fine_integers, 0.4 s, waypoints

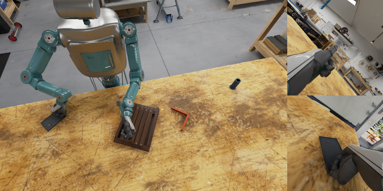R 424 -319 1, 15 4 -99, -7 -100 -5, 0, tips 18 39 106, 19 52 108, 7 44 67. L 742 116 234, 75 -66 4, -65 -75 -5, 0, tips 65 -95 80, 22 -33 67, 5 -29 64. Base. Camera 965 223 961, -54 6 -84, 14 99 -3
42423,-31858,75,-30837,1191,-2308,0,1791,3859,10588,1917,5152,10751,660,4390,6720,74220,11587,23431,17616,-7058,18675,0,6483,-9534,7992,2194,-3250,6680,534,-2899,6400,0,0,0

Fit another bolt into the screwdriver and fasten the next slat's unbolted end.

42617,-31877,1568,-30856,1194,-2332,0,1791,3959,10588,1950,4903,10599,660,4388,6815,74229,11768,22698,17525,-6916,18702,0,6455,-9613,8010,2227,-3575,6226,533,-3431,5752,0,-2,0
